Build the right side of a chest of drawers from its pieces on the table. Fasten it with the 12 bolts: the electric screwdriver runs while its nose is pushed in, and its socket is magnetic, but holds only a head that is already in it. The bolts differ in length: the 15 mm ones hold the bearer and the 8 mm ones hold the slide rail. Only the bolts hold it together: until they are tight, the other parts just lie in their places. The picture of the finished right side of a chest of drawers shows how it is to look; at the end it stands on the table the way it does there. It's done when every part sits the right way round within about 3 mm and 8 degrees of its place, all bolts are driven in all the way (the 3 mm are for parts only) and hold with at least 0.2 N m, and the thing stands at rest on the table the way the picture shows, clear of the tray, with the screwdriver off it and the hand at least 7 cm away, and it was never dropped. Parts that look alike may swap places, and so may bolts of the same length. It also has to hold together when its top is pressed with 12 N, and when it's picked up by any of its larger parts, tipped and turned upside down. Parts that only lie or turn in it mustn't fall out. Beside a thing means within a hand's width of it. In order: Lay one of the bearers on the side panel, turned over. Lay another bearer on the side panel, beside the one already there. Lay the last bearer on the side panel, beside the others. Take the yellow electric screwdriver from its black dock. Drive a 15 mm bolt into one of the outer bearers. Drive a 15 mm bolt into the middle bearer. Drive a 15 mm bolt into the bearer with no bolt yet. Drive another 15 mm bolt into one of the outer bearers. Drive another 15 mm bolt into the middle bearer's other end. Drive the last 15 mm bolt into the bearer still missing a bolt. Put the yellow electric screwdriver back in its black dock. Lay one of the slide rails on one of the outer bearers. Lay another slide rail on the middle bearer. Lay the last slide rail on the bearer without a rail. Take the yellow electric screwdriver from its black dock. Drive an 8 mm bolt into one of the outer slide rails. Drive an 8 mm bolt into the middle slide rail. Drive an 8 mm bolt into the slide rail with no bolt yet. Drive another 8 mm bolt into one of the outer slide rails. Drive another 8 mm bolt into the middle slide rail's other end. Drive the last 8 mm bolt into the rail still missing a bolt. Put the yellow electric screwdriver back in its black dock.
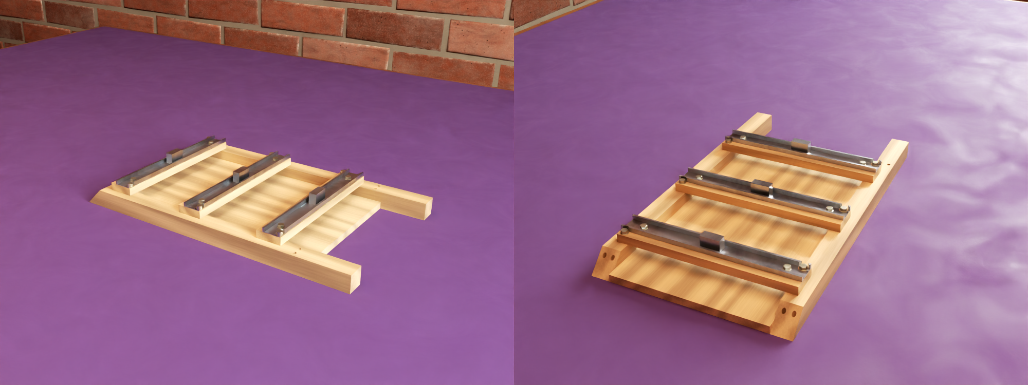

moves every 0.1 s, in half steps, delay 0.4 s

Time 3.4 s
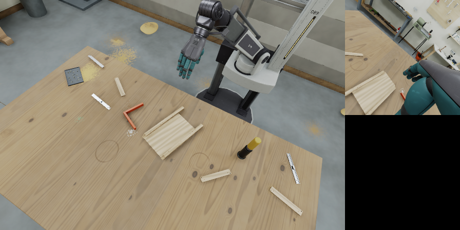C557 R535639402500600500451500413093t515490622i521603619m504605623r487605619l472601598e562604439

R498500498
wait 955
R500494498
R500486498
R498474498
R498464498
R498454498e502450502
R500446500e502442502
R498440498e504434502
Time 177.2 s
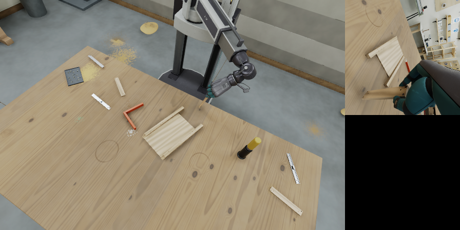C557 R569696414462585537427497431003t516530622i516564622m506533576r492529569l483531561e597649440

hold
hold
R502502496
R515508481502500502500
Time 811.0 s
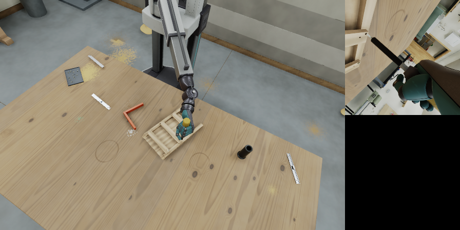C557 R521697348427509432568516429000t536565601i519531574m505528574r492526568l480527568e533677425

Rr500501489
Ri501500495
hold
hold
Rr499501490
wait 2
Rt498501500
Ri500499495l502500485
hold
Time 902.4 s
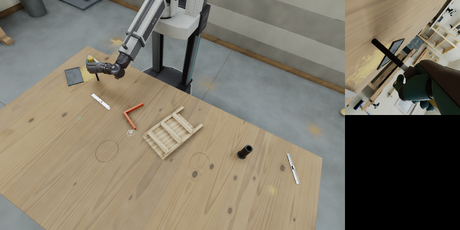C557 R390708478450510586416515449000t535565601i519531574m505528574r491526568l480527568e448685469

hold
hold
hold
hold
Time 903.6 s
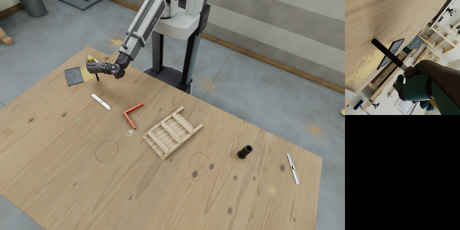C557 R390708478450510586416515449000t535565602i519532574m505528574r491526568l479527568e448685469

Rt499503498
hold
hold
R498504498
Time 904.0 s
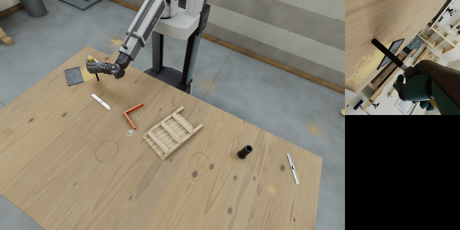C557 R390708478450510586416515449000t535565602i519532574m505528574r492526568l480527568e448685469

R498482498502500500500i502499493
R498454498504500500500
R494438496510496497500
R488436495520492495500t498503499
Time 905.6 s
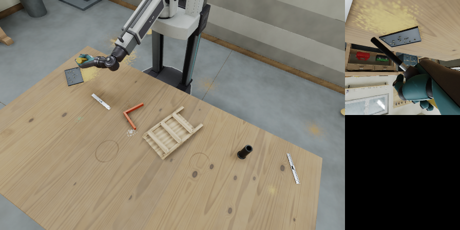C557 R375690474422457546441575469000t536565602i519531574m505528574r491526568l480527568e442679476

R464506496566480494500
R464506496566480494500
R466504496566480496500t498503498
R468504496566480496500r500502491
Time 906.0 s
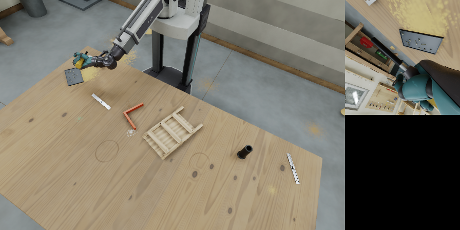C557 R367690472415448509448585499000t536565602i519531573m505528574r491526568l480527568e438681481

R466506496566480498500
R464508496566478500500t498502498
R464510494566478500500
R464510494566480500500
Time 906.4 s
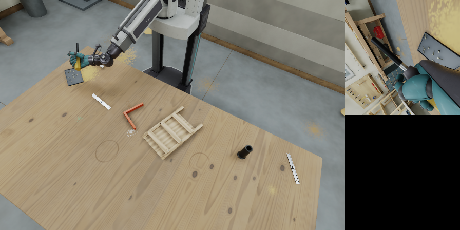C557 R360691469415454473447579532000t536566602i519532573m505528574r491526568l480527568e432683487

R464510494566480502500
R462512496566478502500i501499494
R462514496564478504500
R464514496562480504500r501501491
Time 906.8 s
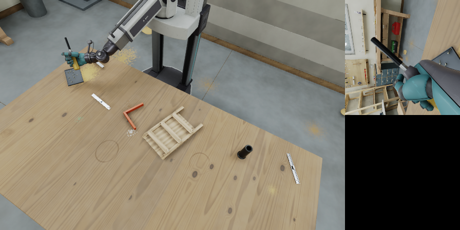C557 R353694467422475442440556557000t536566601i519532573m505528574r491526568l480527568e426683493

R468514494560480504500
R471512492554482505500
R476512493546484505500t498502500r500501491
R482512495536486504500
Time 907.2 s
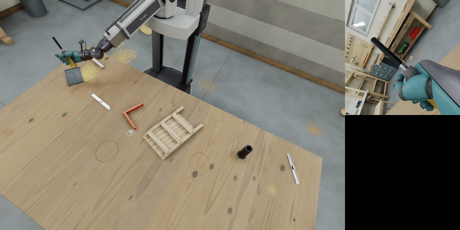C557 R345698466433504426428524566000t536566601i519532573m505528574r492526568l480527568e417683498

R488508499524492501500i502498494
hold
R500500498
hold
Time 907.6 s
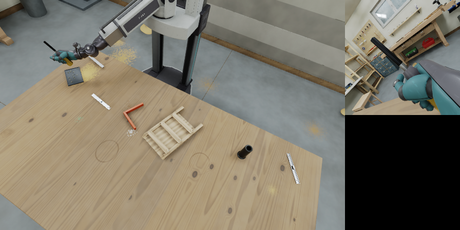C557 R340701464442527423420499560000t536565602i519532573m505528574r492526568l480527568e411682500

R500500500502500500500
R500500500i501499494r500500491
hold
Rt499503498
hold
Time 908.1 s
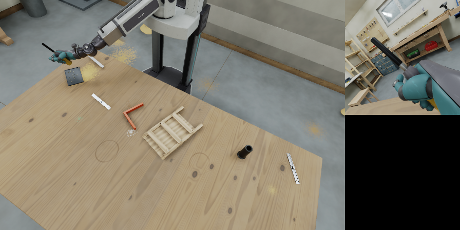C557 R340702464443530424420496559000t536565602i519531574m505528574r492526568l480527568e410682500

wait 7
Rr500501491
hold
Rt498503498i500499494
hold
hold
Rl502500486
Ri501499494
hold
hold
Rt498502499
hold
hold
hold
hold
Rl503501486
hold
Rt498502500
hold
hold
hold
hold
hold
Rt499503498
hold
Ri502499494
hold
Rt498503498
hold
Rl503501485
hold
Ri501500494
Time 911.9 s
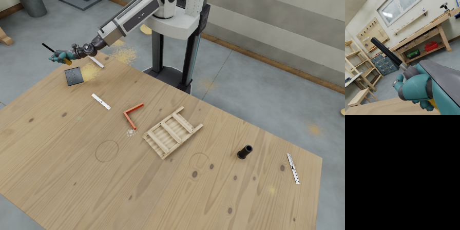C557 R340702464442530424420496559000t536566601i519532573m505528574r492526568l479527568e410682500

hold
hold
hold
hold
Ri500499494
hold
hold
hold
Rl502500486
hold
hold
hold
hold
Rt498502499
Ri501498494
hold
hold
Rm500501500l503501486
hold
hold
Ri502499494
hold
hold
hold
hold
Ri501499494
hold
hold
Rt499502500r500502491
hold
hold
hold
Rt498503498r500501491
hold
hold
Rt498503498
hold
Rt498503498
hold
hold
hold
hold
hold
Ri500500494
hold
hold
hold
hold
Ri501499494
hold
hold
hold
hold
hold
Rr500500490
hold
Ri502499495
Rt498502499
hold
hold
Rr500501491
hold
hold
hold
Ri501498494
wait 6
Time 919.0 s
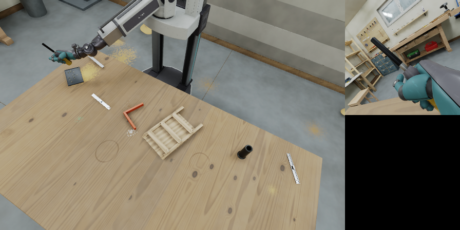C557 R340702464442530424420496559000t536565601i519531573m505529574r492526568l480527568e410682500

hold
Ri500499494
hold
Rt499502499
Ri501499494
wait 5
R500498500498500498500
R502490504482506497500
R502482508464514494500
R505476510451520493500l502500486
R505474510443522491500
R505476512439524492500
R503478512438524494500
R503482510436524494500
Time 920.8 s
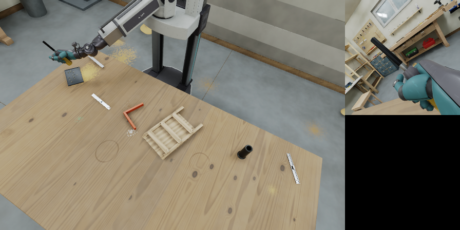C557 R340699465438518423424509564000t536565601i519531573m505529574r492526568l480527568e412681499

R504484508434524494500
R504484508436524496500t498502499
R504484508436524498500i502500494
R504486508434522500500l503501485
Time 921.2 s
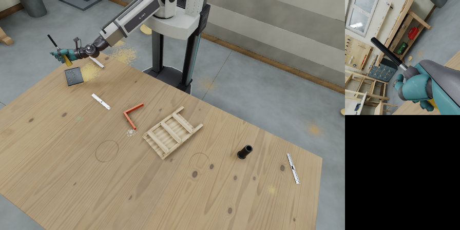C557 R341693468426488434436543564000t536565601i519531573m505529574r492526568l479527568e415681495

R504488506434522500500
R504492506434522500500
R502494506434522502500
R502498506434522504500
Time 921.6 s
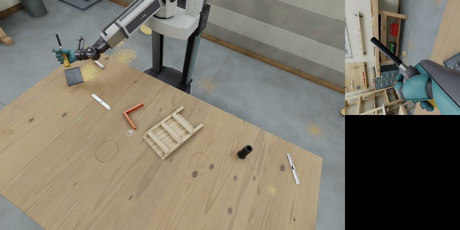C557 R342689471416463460447571546000t536565601i519532573m505529574r492526568l479527568e416680490

R500498508434522504500i501499494
R500500508432522504500
R500500508434522506500
R500502506434522508500r500502492
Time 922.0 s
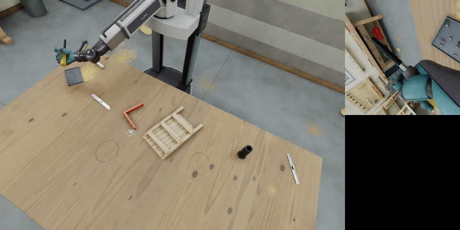C557 R343687474413451495450586515000t536565601i519532573m505529574r492526568l480527568e416679484

R498506506434522510500t498502500
R498508508434524510500
R499508510435524512500
R501510510435524514500i500499494
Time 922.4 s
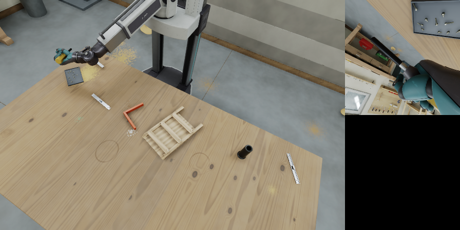C557 R343687477418454533446582481000t536565601i519532573m505529574r492526568l480527568e415678478

R501514510435522516500
R501518510437522516500t498503498r500501491
R499522510439522516500
R499528510447520513500
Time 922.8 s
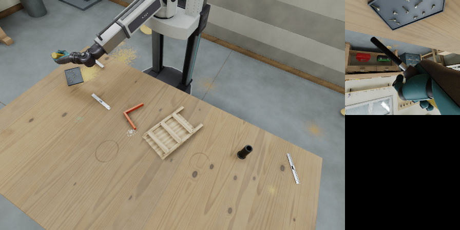C557 R344690480430471565434561456000t536565602i519532573m505529574r492526569l480527568e412677474

R499534510459516510500
R500540508472512508500
R500540502484506505500
R500524498
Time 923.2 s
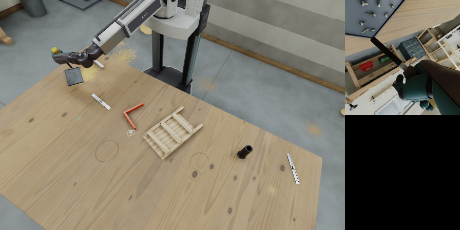C557 R344695483444497583421530447000t536565602i519532573m505529574r492526568l480527568e410677472

R500508500i501498495
R500500500498500498500
Rr500500491
hold
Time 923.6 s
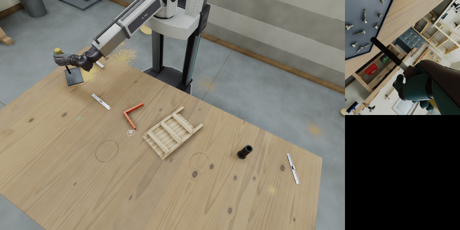C557 R344704485450509586416516449000t536565602i519532573m505529574r492526568l480527568e409683472

hold
hold
hold
hold
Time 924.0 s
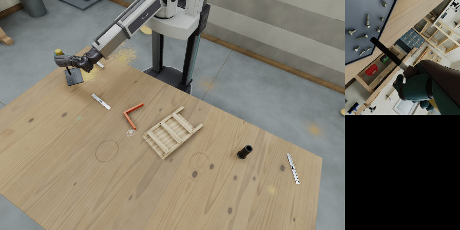C557 R344704485450509586416516449000t536566601i519532573m505529574r492526568l480527568e409682472

Ri502499494
hold
hold
Ri501499494
hold
hold
hold
Rl503501486
Rr500501491
hold
hold
hold
hold
hold
Rl502500486
hold
hold
hold
hold
hold
Ri500500494
hold
hold
Rt499502498
Ri501499494
Rl503501486
hold
hold
hold
hold
hold
Rt498501500
hold
hold
hold
hold
Rl502500486
hold
hold
hold
Rt499502500
Rr499501491
hold
Ri501498494
hold
Rt498502499r500501491
Rl503501486
hold
Rt498503498
hold
hold
hold
hold
Ri502499494
hold
Rr500501491
hold
hold
Ri501499494
Rl502500486
hold
hold
hold
hold
hold
Ri500500494
hold
hold
Rl503501486
hold
hold
hold
Ri501499495
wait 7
Rl502500486
Ri502499495
hold
hold
hold
hold
Ri501499494
hold
hold
Rl503501486
Rr501501492
hold
hold
Ri500499494
Rr500501491
hold
hold
Rr499501491
hold
Rl502500486
hold
Ri501499494
R502500502
R506500502
R510500501
R510500501
R508500502
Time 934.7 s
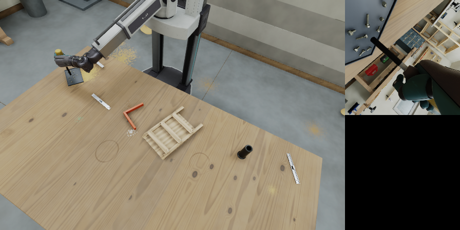C557 R345704485450509586416516449000t536565602i519532573m505529574r491526568l480527568e409682472

R504500500
R502502500
Rr500501491
hold
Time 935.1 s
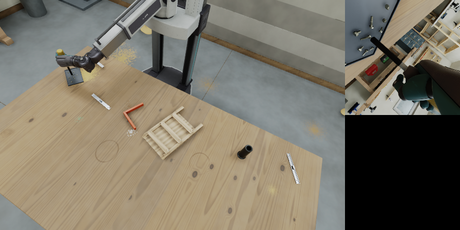C557 R347704485450509586416516449000t536565602i519532573m505529574r491526568l480527568e411682473

hold
Rl503501486
hold
Ri502498494
hold
Rt498502499
Ri501499494
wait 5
Rl502500486
hold
hold
hold
R500502498
R502504498
R502506500
R500504500
R500498500
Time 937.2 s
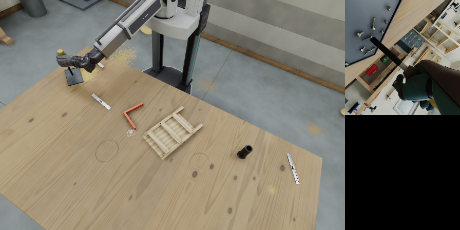C557 R347705485450509586416516449000t536565602i519531574m505529574r492526568l480527568e411683473

Ri500499494l503501486
hold
Rr501501491
hold
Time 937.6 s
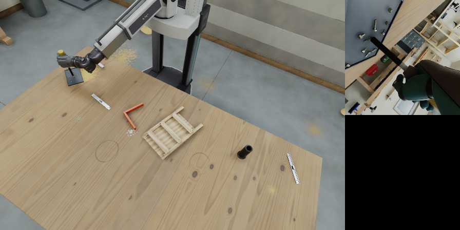C557 R347705485450510586416516449000t536565602i519531574m505529574r492526568l480527568e411683473

hold
hold
Rr500501491
Ri501500494
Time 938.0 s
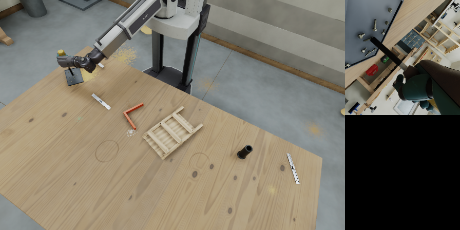C557 R347705485450509586416516449000t536565602i519532573m505529574r492526568l480528568e412683473

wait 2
R498500500r499501491
R502502502498504500500
R508502506498512500500
R514502507500516500500l502500486
R514502507500518500500
R516500507500520500500i502499494
R517500509500520498500
R515500509502518498500t499503498
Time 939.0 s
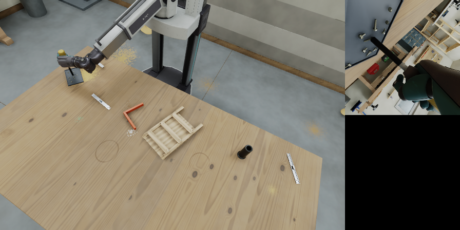C557 R349705486454510588413516453000t536565602i519532573m505529574r491526568l480527568e411684471

R514500507502518500500r500501491
R514500507500520500500
R516500507500520500500
R516500507502520500500
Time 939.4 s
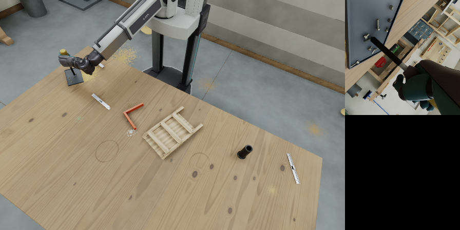C557 R353706488467511594408516465000t536565602i519532573m505529574r491526568l480527568e410684468

R516500507502520500500t498502499i501499494l503501486
R512500505500516498500
hold
hold
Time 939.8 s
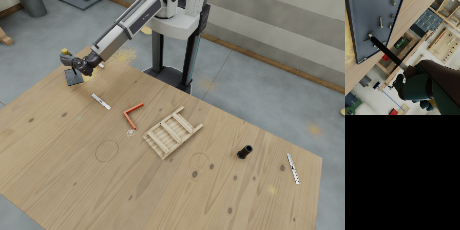C557 R357705490480510597404516478000t536566601i519532573m505529574r491526568l480527568e409684464

hold
Ri500499494
Rt498501500
hold
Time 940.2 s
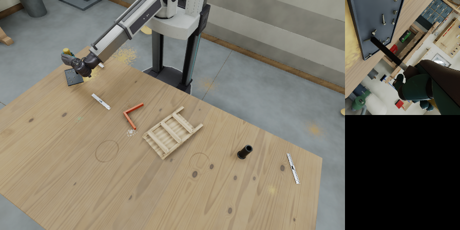C557 R359705491488510599402516487000t536566601i519532573m505529574r492526568l480527568e407684463

R500500500r501501491
hold
hold
Rr500501491l502501486
Ri501498495
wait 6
Rt498502499i501499494
Rr499501491
hold
hold
hold
hold
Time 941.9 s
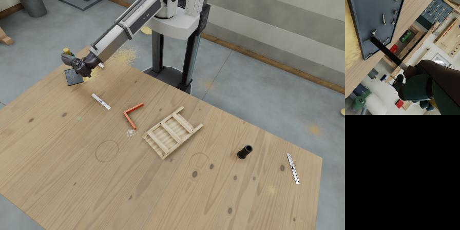C557 R359705491488510599402516487000t536565602i519531574m505529574r491526568l480527568e407684463

Rr500501491
hold
hold
hold
Rt498503499
hold
Ri501500494
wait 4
Rr501501491
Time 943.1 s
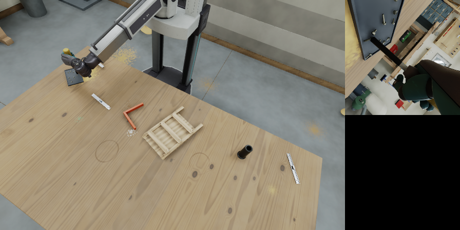C557 R359705491488510599402516487000t536565602i519532573m505529574r491526568l480527568e407684463

hold
hold
Rr500501491
hold
hold
Ri502499494
hold
Rt498502498
hold
hold
Ri501499494
hold
Rt499501500r499501491
hold
hold
hold
Rr500501491
hold
hold
Ri500498494
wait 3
Rl502500485
hold
Rt498502500
Ri501499495
hold
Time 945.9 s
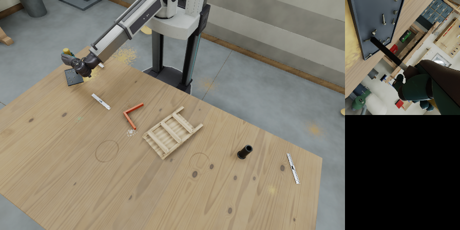C557 R359705491488510599402516487000t536565603i519531574m505529574r491526568l480527568e407684463

Rl503501485
Rt498503498
hold
Rr501501491
hold
Ri501500495
Rr500501491
hold
R498494500
R498488498
R498484498
R496480494500496494500
R487474491499490486500
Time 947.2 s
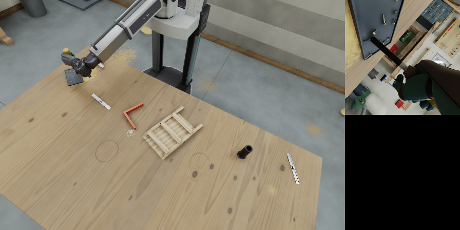C557 R359705491488510599402517487000t536565602i519532574m505529574r492526568l480527568e407684463

R479468485499484476500
R467468478500476464500
R458470470499470454500
R454480469499466450500i501499494r499501491
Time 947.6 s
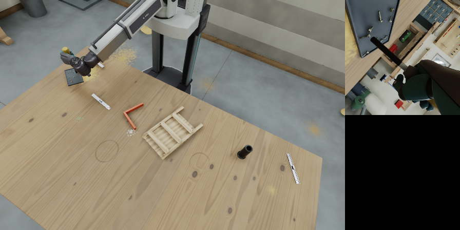C557 R358702491487510599403520485000t536565602i519532574m505529574r492526568l480527568e407679463

R454490467499464446500
R450506465501464444500l502501486
R448520465499464444500
R446538469499464444500
